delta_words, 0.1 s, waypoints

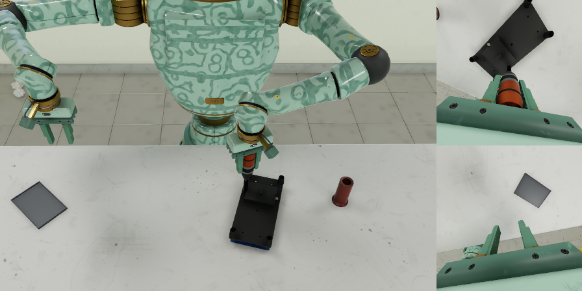R -400 769 755, 0 100 0, -100 0 -2, 40. L 87 860 745, 0 100 1, -94 0 -35, 37. Base. Camera 1772, 1 72 69, 100 -1 0

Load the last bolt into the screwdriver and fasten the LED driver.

R right 1 near 1 L right 2 down 5 tipaway 0 close 37 B500500500
